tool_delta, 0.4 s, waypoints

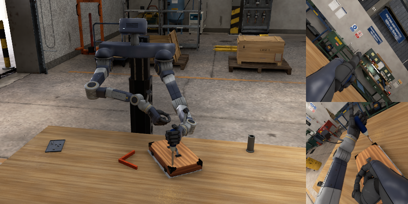R 96 745 1668, 93 35 14, 2 35 -94, 0, tips 18 40 106, 20 50 107, 7 45 63, -10 43 56, -22 42 51. L 35 690 1379, -94 -8 -33, -34 12 93, 0, tips 64 -96 79, 22 -42 78, 5 -39 76, -11 -37 75, -29 -48 77. Base. Camera 946, 0 35 93, 100 1 0

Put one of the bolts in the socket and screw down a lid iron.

R500499501501499500500t500504498i500496498m500500500r500500500l500500500 L497499507500499500500t500500500i500498496m500499493r500499495l500501498 B500500500
